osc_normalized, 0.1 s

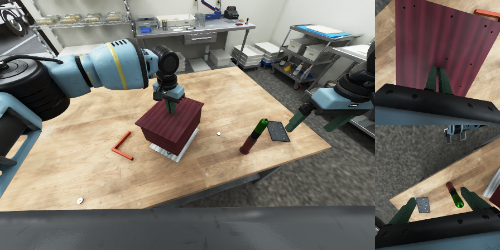R 400 -369 1062, 0 0 -100, 0 100 0, 110. L 570 63 977, 0 0 -100, 49 87 0, 7. Base. Camera 170 -1 1352, 64 -1 -77, -1 -100 0

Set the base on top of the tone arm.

[0.000, 0.000, 0.000, 0.000, 0.000, 0.000, -1.00, 0.001, -0.003, -0.004, 0.000, 0.000, 0.000, 1.00, 0.000, 0.000, 0.000]
